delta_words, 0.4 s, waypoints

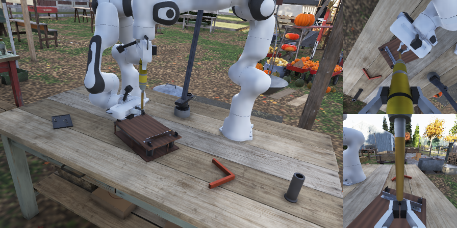R -107 466 981, 89 0 -46, -46 -1 -89, 2. L -99 251 978, 1 100 -1, -25 1 97, 34. Camera 648, 3 43 90, 100 -8 0

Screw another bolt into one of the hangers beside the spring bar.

R left 1 up 8 tipaway 0 close 2 L up 1 tipaway 0 close 34
